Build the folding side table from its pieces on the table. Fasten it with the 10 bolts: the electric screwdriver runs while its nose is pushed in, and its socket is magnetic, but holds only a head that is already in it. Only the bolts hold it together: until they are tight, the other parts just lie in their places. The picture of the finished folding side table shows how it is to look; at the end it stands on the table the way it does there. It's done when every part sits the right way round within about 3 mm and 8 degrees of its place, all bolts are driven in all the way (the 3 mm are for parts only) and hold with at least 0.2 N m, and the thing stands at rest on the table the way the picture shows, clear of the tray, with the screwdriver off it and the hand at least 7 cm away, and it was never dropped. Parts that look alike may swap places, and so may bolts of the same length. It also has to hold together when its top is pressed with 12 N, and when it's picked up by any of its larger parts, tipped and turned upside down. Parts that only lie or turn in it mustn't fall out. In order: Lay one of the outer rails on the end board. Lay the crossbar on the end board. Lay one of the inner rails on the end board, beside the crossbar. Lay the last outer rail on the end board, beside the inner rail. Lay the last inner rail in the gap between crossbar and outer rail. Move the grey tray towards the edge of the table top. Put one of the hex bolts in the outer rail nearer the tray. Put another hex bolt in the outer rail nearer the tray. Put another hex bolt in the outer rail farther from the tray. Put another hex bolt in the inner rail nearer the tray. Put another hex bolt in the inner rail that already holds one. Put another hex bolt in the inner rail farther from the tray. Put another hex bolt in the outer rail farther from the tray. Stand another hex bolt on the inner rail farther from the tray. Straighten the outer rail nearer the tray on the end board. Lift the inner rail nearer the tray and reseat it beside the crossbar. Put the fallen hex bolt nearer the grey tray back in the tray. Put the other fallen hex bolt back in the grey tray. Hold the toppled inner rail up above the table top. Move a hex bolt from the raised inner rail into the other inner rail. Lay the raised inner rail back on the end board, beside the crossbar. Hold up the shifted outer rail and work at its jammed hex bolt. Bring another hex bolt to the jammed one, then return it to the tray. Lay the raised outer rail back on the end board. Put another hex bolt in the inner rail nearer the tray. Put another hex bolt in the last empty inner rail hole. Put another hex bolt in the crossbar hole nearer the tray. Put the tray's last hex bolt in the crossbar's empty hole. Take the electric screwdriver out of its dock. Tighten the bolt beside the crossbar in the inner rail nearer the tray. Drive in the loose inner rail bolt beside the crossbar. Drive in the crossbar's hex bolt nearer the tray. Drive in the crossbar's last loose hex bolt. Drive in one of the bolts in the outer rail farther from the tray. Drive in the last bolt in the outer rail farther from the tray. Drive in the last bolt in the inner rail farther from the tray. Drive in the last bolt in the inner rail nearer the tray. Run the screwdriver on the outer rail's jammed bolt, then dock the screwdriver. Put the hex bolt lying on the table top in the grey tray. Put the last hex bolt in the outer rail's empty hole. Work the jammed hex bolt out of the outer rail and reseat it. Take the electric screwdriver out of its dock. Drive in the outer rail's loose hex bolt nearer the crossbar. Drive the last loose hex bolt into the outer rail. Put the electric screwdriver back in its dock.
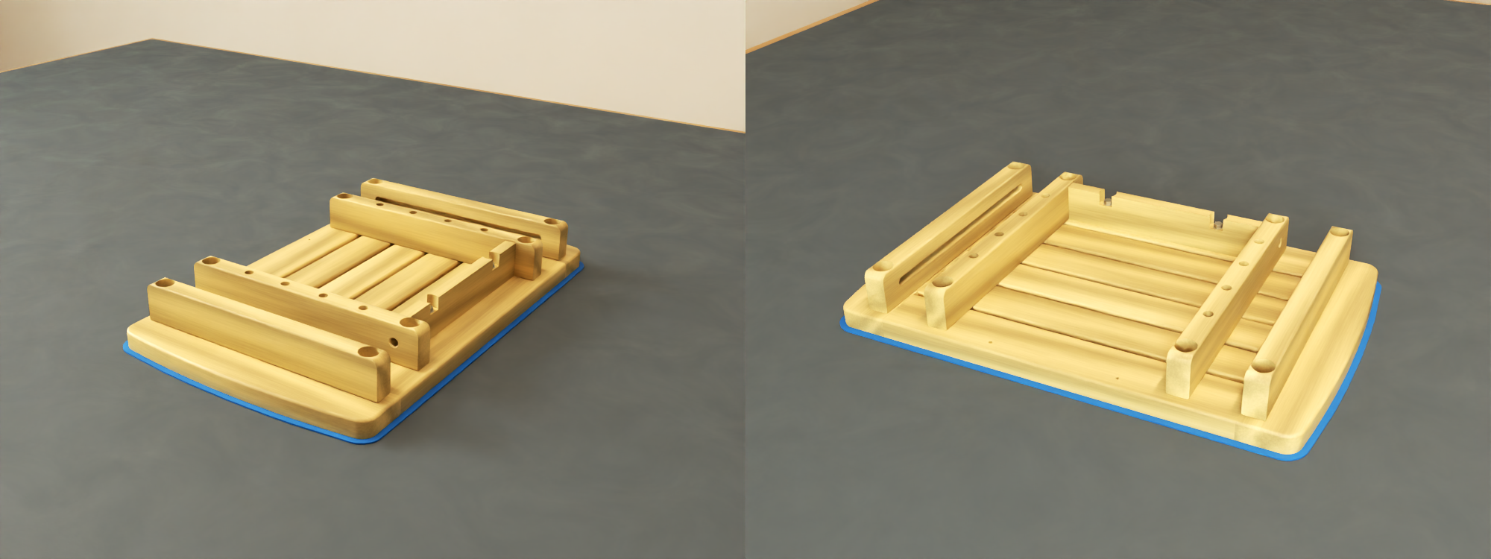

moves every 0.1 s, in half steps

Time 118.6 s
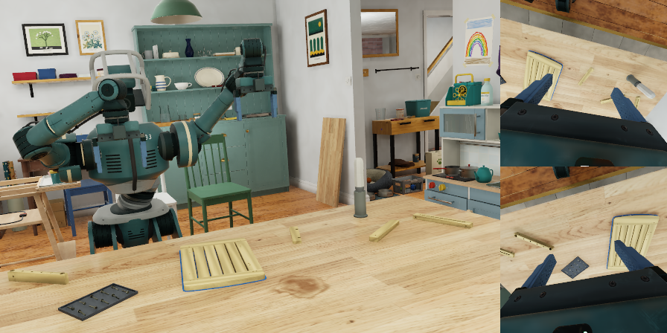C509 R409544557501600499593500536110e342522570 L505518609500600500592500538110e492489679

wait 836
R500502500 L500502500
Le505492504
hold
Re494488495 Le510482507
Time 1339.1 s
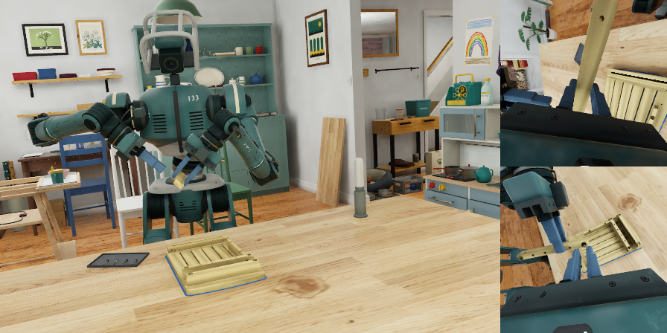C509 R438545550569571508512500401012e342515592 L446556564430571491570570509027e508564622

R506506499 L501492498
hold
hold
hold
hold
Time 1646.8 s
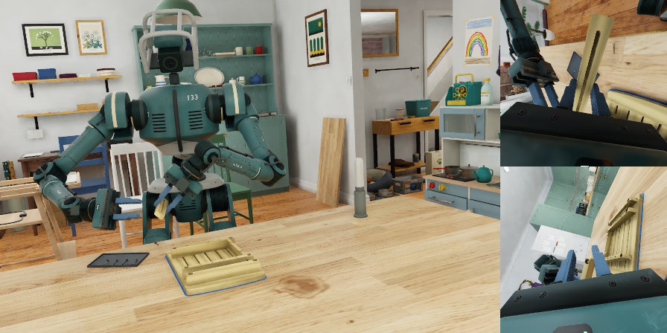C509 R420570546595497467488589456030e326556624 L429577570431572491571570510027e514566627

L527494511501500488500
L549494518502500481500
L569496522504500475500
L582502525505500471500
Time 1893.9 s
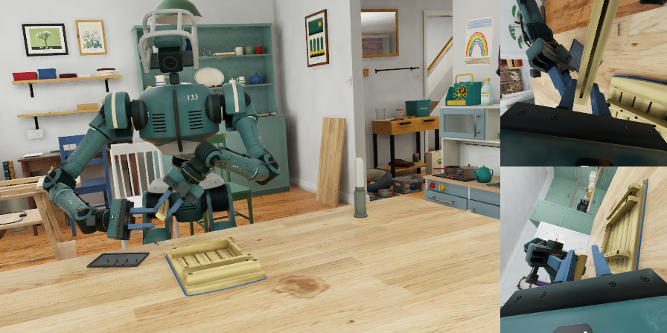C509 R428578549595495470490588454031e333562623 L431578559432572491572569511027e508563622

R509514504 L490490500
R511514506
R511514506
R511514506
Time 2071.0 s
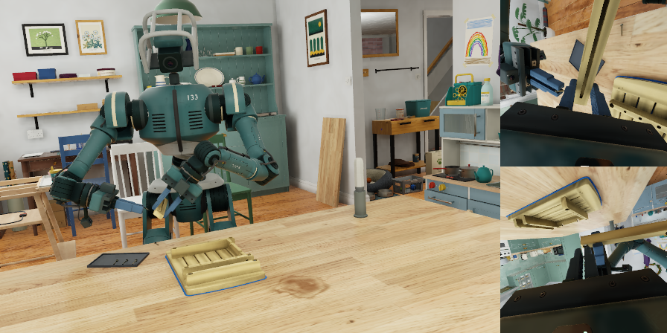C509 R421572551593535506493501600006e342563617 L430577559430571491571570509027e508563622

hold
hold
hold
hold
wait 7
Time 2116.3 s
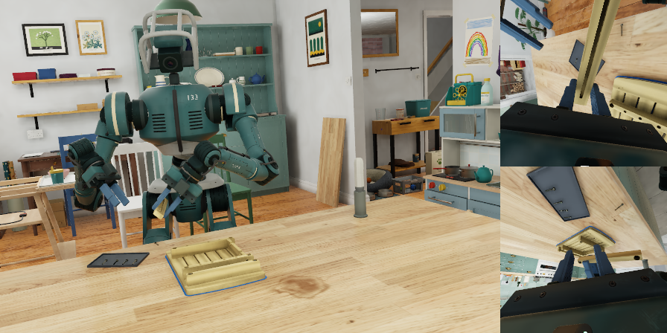C509 R401571570559574468532515593038e350580641 L430577559430571491571570509027e508563622

R519484512543528480500e483482472
R519486512543528483500e473478472
R520486510545528484500e475478471
R521486509545528484500e477478470
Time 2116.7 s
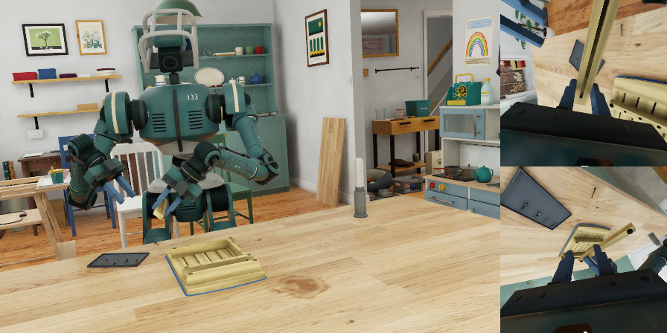C509 R405568572563575478549484586038e345576635 L430577559430571491571570509027e508563622

R524486508546528485500e479478471
R526488509547530488500e488482473
R524492511546528489500e493484477
R524496511547528491500e496488479
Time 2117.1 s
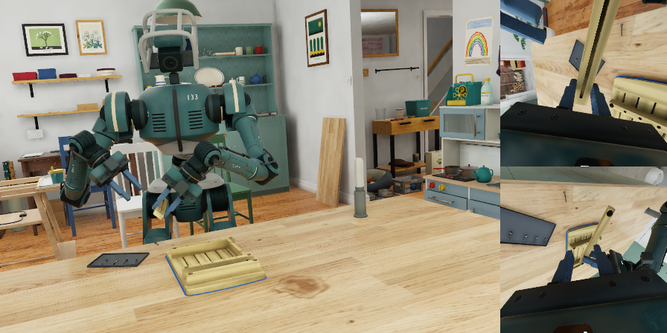C509 R411566575567574491564450559038e343572629 L430577559430571491571570509027e508563622

R523498510549528492500e493486480
R523500510548528493500e499490482
R523502510544526495500
R524506508540522497500
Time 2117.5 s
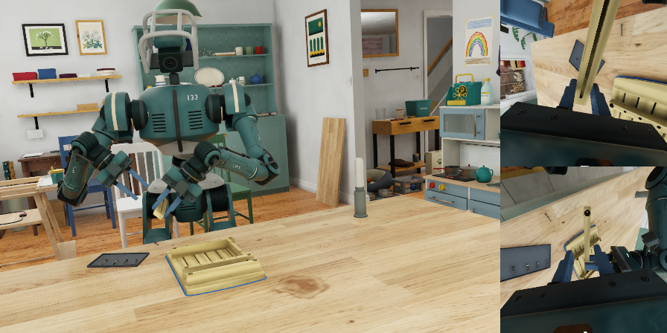C509 R416566577569572502570432523038e343570625 L430577559430571491571570509027e508563622

R521508506530516497500
R518510506520510500500
R514510505510506500500
R509506502
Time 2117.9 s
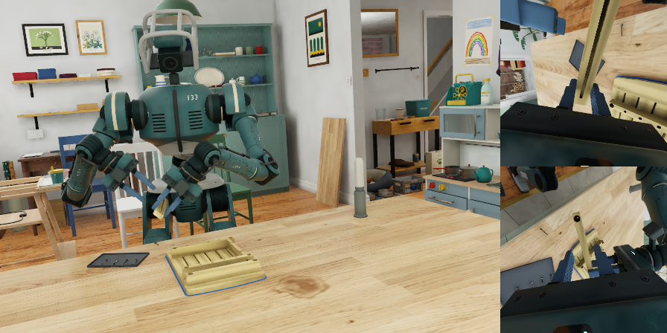C509 R420568578570571508571430506038e346572624 L430577559430571491571570509027e508563622

hold
hold
hold
hold
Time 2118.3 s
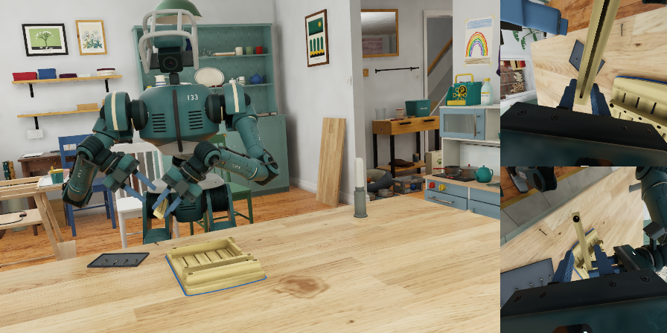C509 R420568578570571508571429506038e347572625 L430577559430571491571570509027e508563622

hold
hold
hold
hold
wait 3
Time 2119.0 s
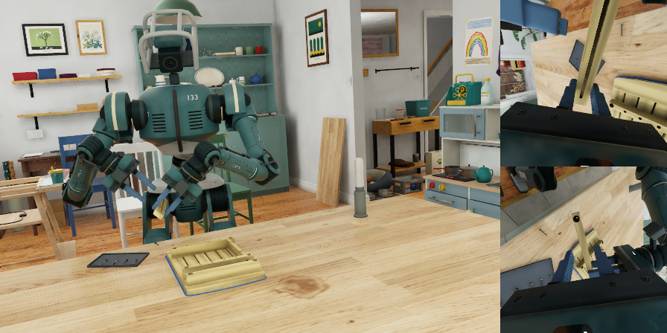C509 R420568578570571508571429506038e347572625 L430577559430571491571570509027e508563622

hold
hold
hold
hold
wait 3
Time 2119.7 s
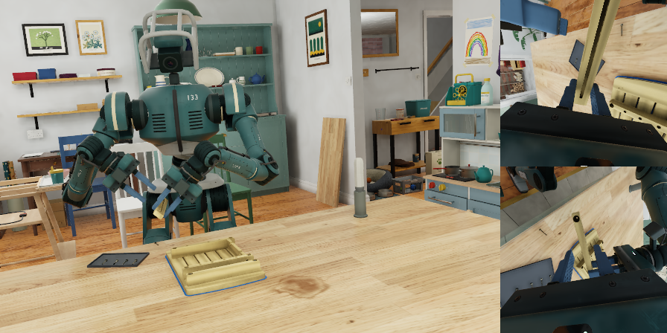C509 R420568578570571508571429506038e347572625 L430577559430571491571570509027e508563622

hold
hold
hold
hold
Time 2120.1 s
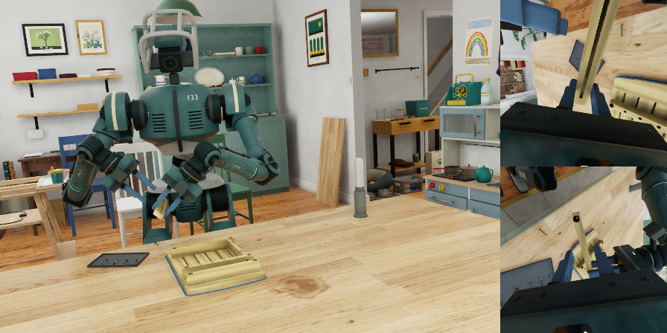C509 R420568578570571508571429506038e347572625 L430577559430571491571570509027e508563622

hold
hold
hold
hold
hold
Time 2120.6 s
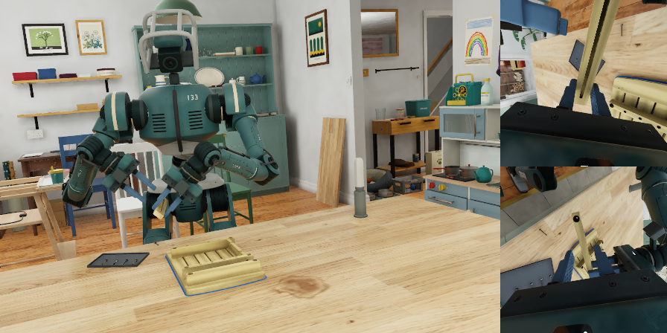C509 R420568578570571508571429506038e347572625 L430577559430571491571570509027e508563622

hold
hold
hold
hold
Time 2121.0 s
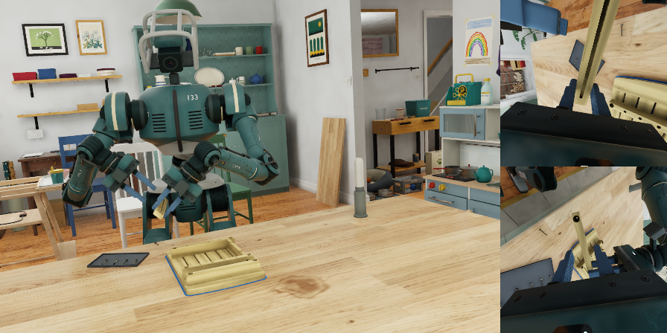C509 R420568578570571508571429506038e347572625 L430577559430571491571570509027e508563622

hold
hold
hold
hold
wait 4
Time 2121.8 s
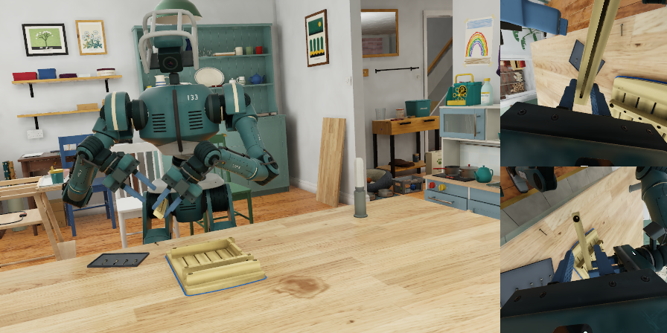C509 R420568578570571508571429506038e347572625 L430577559430571491571570509027e508563622

hold
hold
hold
hold
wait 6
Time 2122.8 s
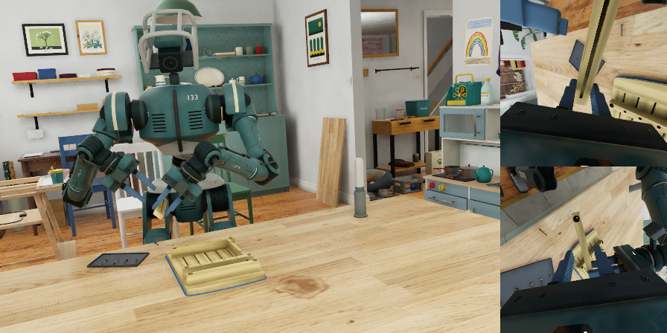C509 R420568578570571508571429506038e347572625 L430577559430571491571570509027e508563622

hold
hold
hold
hold
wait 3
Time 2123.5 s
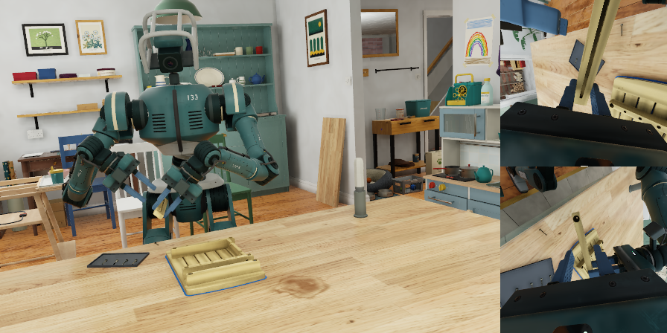C509 R420568578570571508571429506038e347572625 L430577559430571491571570509027e508563622

hold
hold
hold
hold
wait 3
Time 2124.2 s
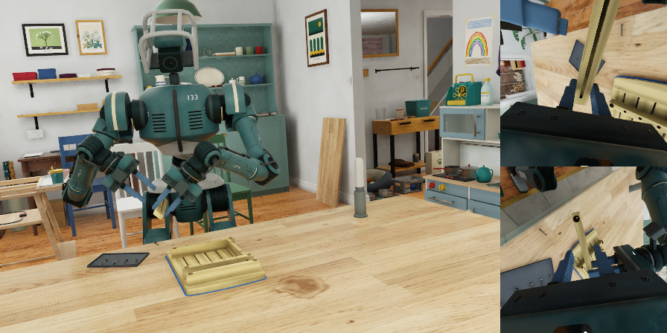C509 R420568578570571508571429506038e347572625 L430577559430571491571570509027e508563622

hold
hold
hold
hold
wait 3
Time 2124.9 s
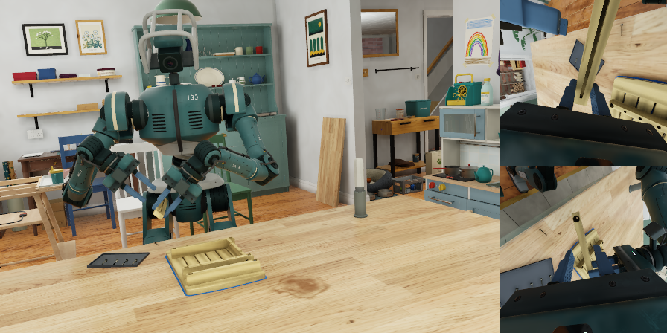C509 R420568578570571508571429506038e347572625 L430577559430571491571570509027e508563622

hold
hold
hold
hold
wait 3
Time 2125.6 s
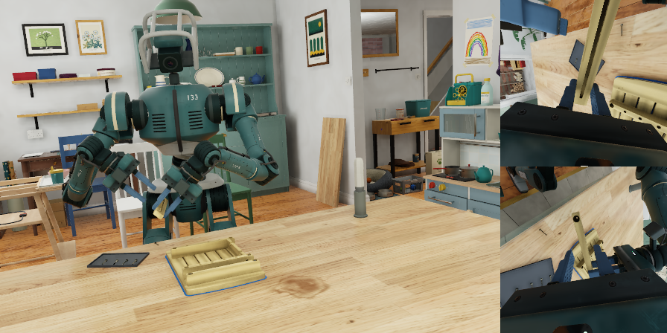C509 R420568578570571508571429506038e347572625 L430577559430571491571570509027e508563622

hold
hold
hold
hold
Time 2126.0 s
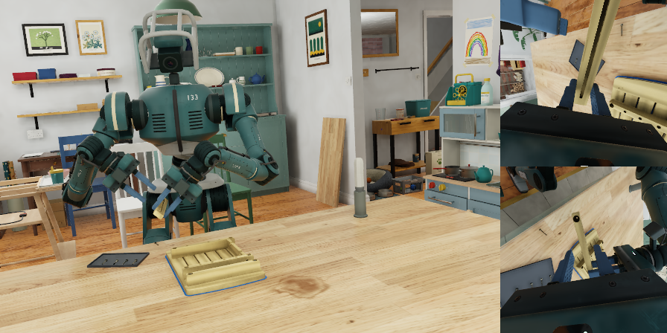C509 R420568578570571508571429506038e347572625 L430577559430571491571570509027e508563622

hold
hold
hold
hold
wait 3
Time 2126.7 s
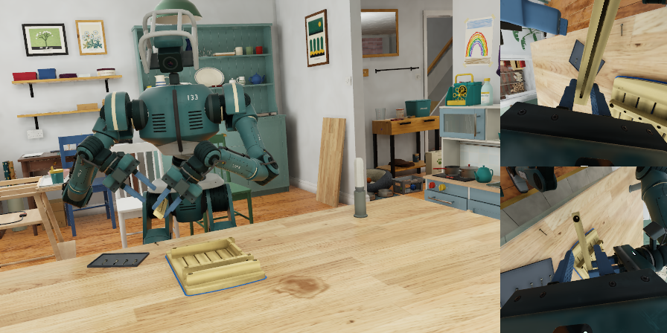C509 R420568578570571508571429506038e347572625 L430577559430571491571570509027e508563622

hold
hold
hold
hold
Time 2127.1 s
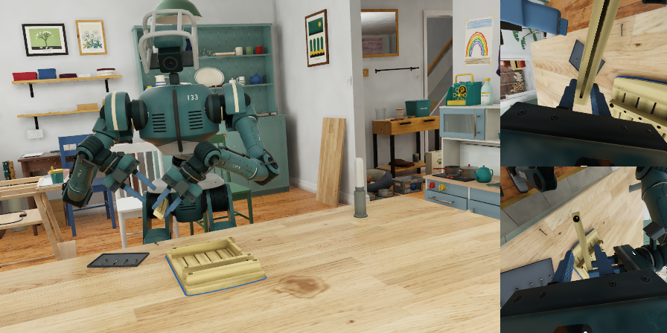C509 R420568578570571508571429506038e347572625 L430577559430571491571570509027e508563622

hold
hold
hold
hold
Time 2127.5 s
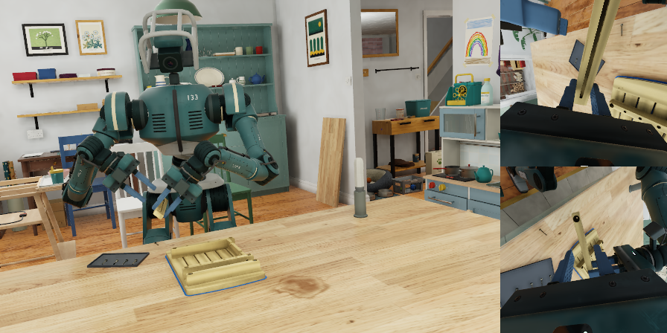C509 R420568578570571508571429506038e347572625 L430577559430571491571570509027e508563622

hold
hold
hold
hold
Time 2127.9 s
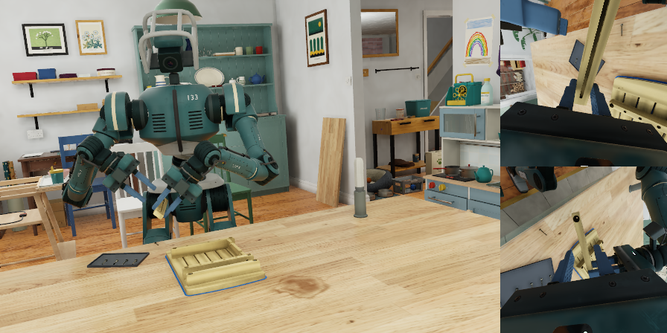C509 R420568578570571508571429506038e347572625 L430577559430571491571570509027e508563622

hold
hold
hold
hold
hold
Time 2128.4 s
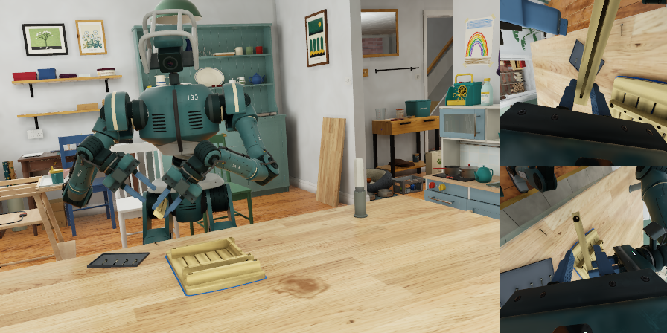C509 R420568578570571508571429506038e347572625 L430577559430571491571570509027e508563622

hold
hold
hold
hold
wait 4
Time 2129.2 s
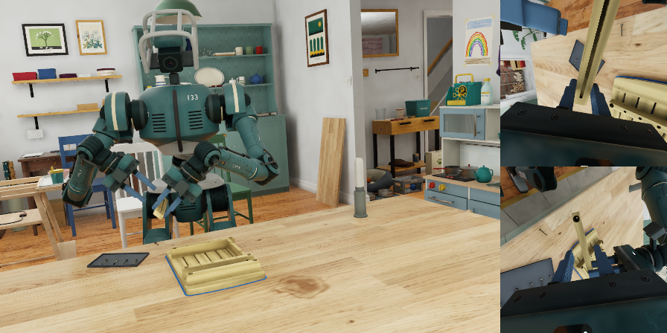C509 R420568578570571508571429506038e347572625 L430577559430571491571570509027e508563622

hold
hold
hold
hold
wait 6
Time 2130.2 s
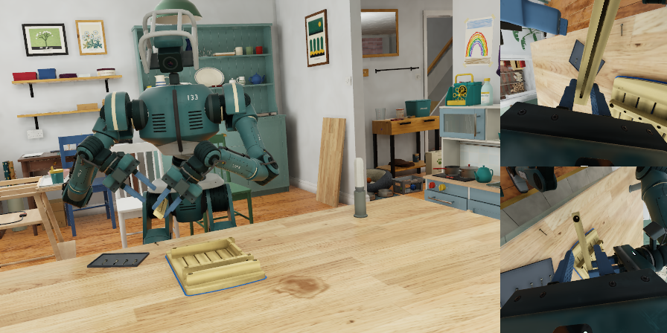C509 R420568578570571508571429506038e347572625 L430577559430571491571570509027e508563622

hold
hold
hold
hold
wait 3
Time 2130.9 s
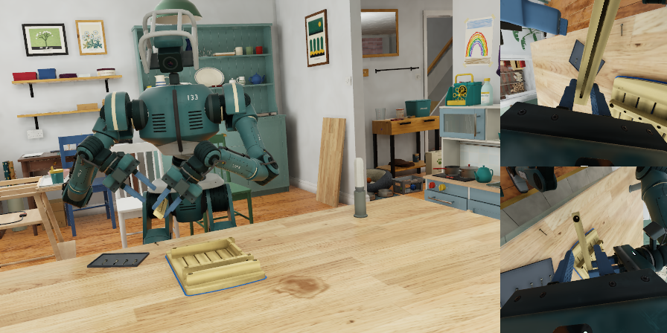C509 R420568578570571508571429506038e347572625 L430577559430571491571570509027e508563622

hold
hold
hold
hold
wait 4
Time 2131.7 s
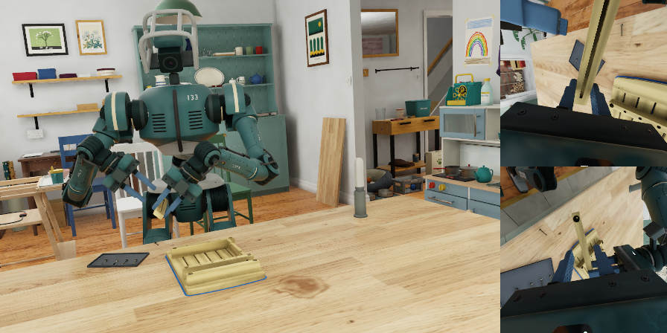C509 R420568578570571508571429506038e347572625 L430577559430571491571570509027e508563622

hold
hold
hold
hold
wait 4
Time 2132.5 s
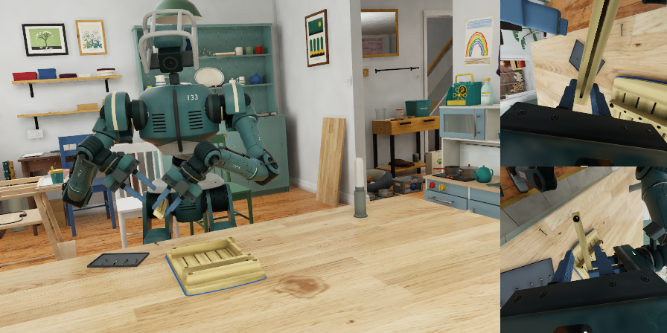C509 R420568578570571508571429506038e347572625 L430577559430571491571570509027e508563622

hold
hold
hold
hold
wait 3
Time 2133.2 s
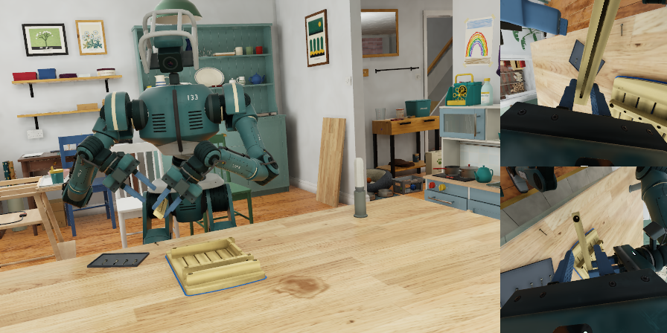C509 R420568578570571508571429506038e347572625 L430577559430571491571570509027e508563622

hold
hold
hold
hold
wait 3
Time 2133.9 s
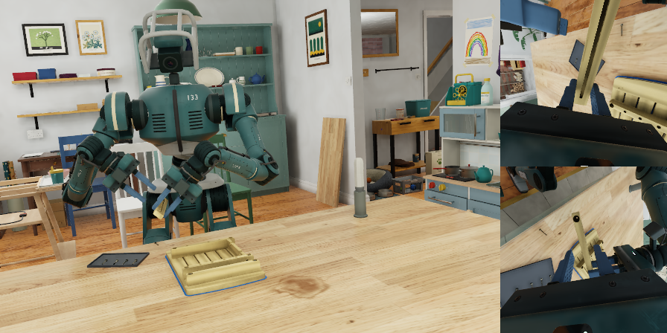C509 R420568578570571508571429506038e347572625 L430577559430571491571570509027e508563622

hold
hold
hold
hold
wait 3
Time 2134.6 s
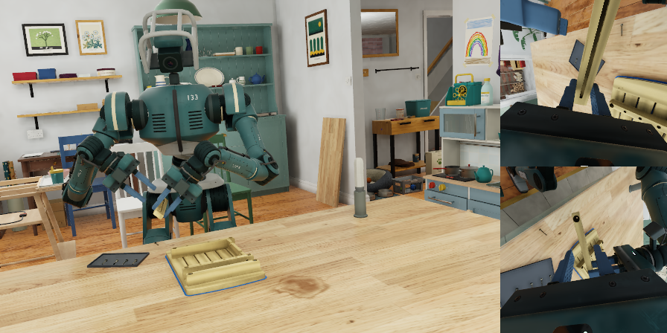C509 R420568578570571508571429506038e347572625 L430577559430571491571570509027e508563622

R510510500
R528528503
R539538505501498498500
R541538506
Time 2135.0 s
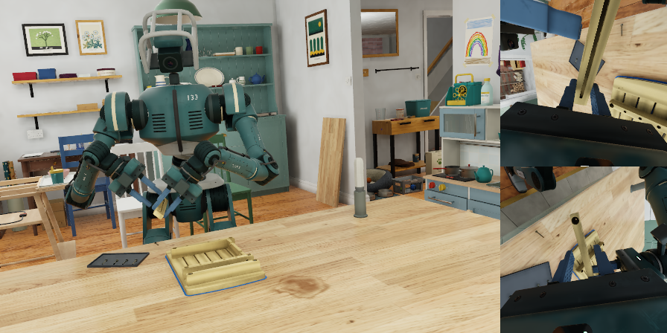C509 R425573579570571509570429506038e349574626 L430577559430571491571570509027e508563622

R529528505
hold
R503502500
hold
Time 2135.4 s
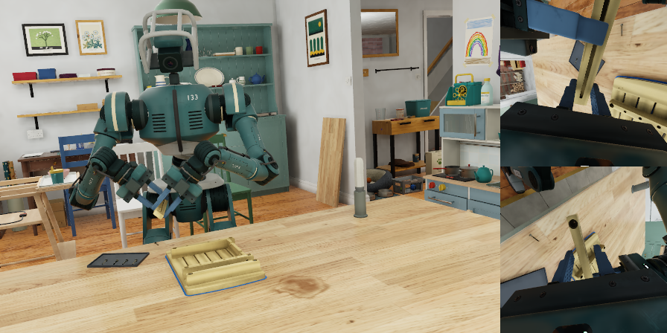C509 R429577579571570509570429506038e351575627 L430577559430571491571570509027e508563622

R500500500500500500462
hold
hold
hold
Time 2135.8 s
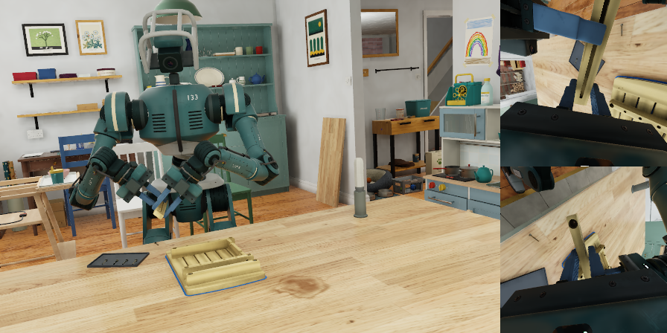C509 R429577579570570509570429506015e351575627 L430577559430571491571570509027e508563622

hold
hold
hold
hold
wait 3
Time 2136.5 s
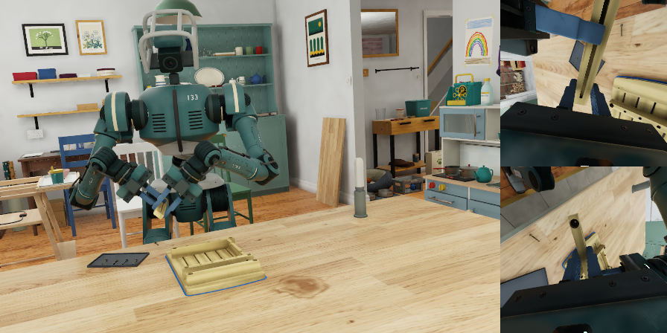C509 R429577579570570509570429506013e351575627 L430577559430571491571570509027e508563622

hold
hold
hold
hold
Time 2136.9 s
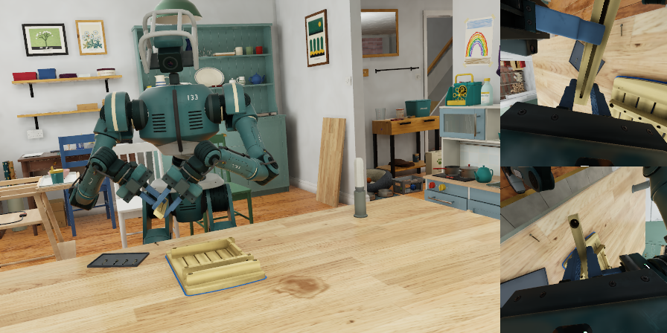C509 R429577579570570509570429506013e351575627 L430577559430571491571570509027e508563622

hold
L500502500500500500521
hold
hold
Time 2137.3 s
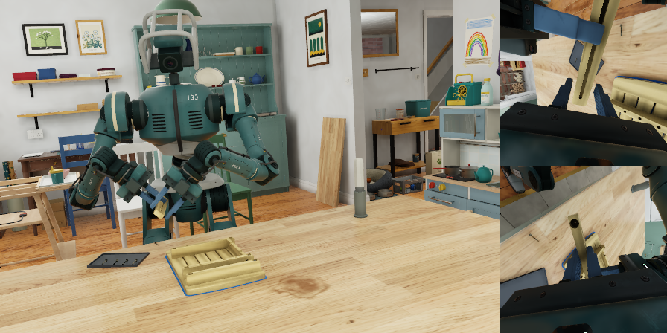C509 R429577579571570509570429506013e351575627 L430577559430571492571570509041e508563622

hold
hold
hold
L504494501
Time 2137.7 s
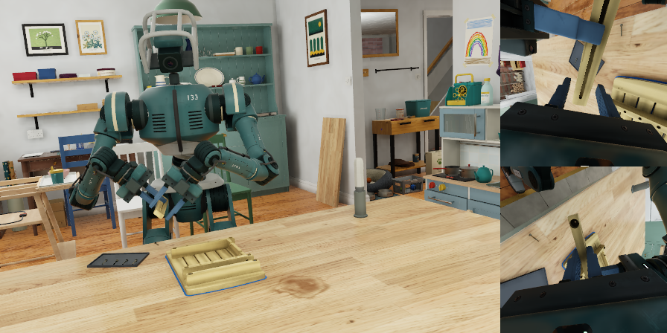C509 R429577579571570509570429506013e351575627 L430577559430571491571570509048e508563622

L514482501
L530468503
L547456508
R504500498502502504500 L558448516
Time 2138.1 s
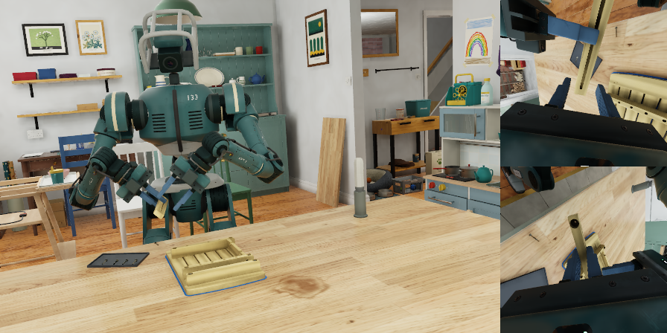C509 R429577579570570509570429506013e351575627 L438569561430571491571570509048e512562622

R511502496507508508500 L565446527
R520504490514516515500 L568446539
R530506487519524522500 L568448546
R536506485522532527500 L567452548
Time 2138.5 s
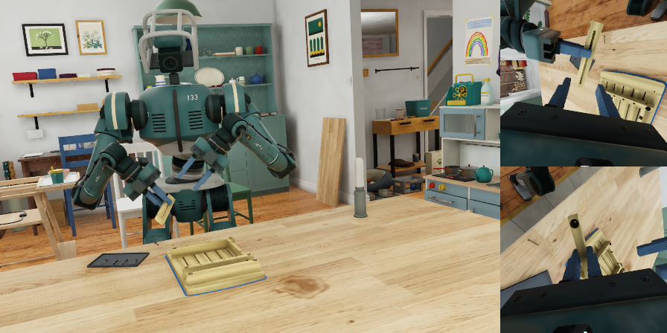C509 R434578577562578508578439488013e356574622 L453558569430571491571570509048e523560626

R541508483523538530500 L565452550
R543508483521540531500e546474452 L565452550
R545508481521540531500e535460444 L565454550
R540510480518542529500e536460447 L567456548
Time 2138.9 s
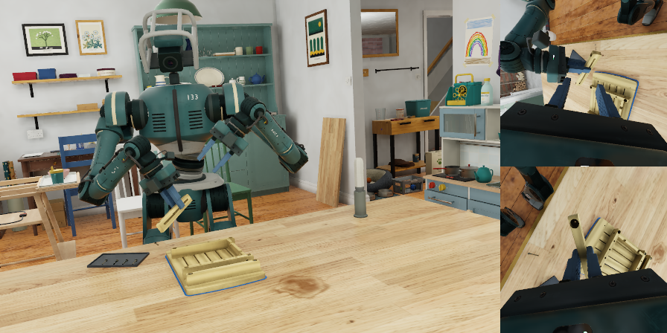C509 R443579573544590506582463456013e366568611 L467547580430571491571570509048e534557633

R540514480515544529500e542462454 L567456548
R542516481513544530500e550464460 L562456547e552474537
R542516481510546530500 L556458545e559460542
R540520480508546529500 L548466539
